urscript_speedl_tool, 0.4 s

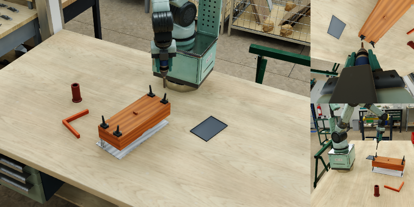R 36 925 1454, 4 98 18, -100 5 -4, 37. Camera 1239, 0 61 80, 100 0 0

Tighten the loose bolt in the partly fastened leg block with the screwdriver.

speedl(in_tool([-0.050, -0.049, 0.062, -0.15, 0.38, 0.02]), a=5)
rq_move(181)
